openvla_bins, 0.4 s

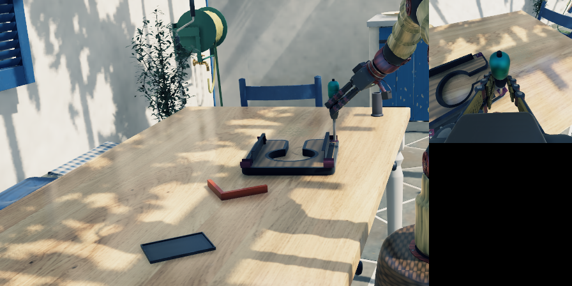R 388 -122 2017, -50 52 69, 68 -26 69, 30. Base. Camera 591, -8 -96 -26

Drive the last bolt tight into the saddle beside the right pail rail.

127 126 127 128 129 129 0 128 128 128
